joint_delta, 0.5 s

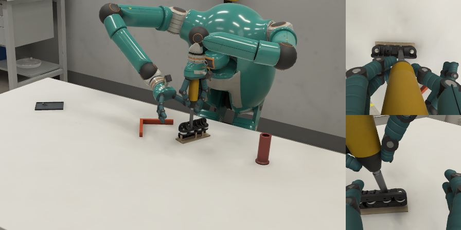R joints 117 62 -115 115 139 20 45, 543 9 106, 45 79 -41, 87 -49 0, 126, tips 0 -75 146, 12 74 146, -12 74 147. L joints 108 44 -63 94 -92 98 45, 518 44 154, 5 -1 -100, 88 -48 5, 21, tips 0 19 145, 12 -19 146, -12 -20 146. Torso joints 392. Base. Camera 2035 654 772, -84 -38 -38, -43 90 5

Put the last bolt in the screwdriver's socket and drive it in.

R485497506493490501501499t500501500i500500500m500500500 L502502501499505504498485t500481492i500513495m500516494
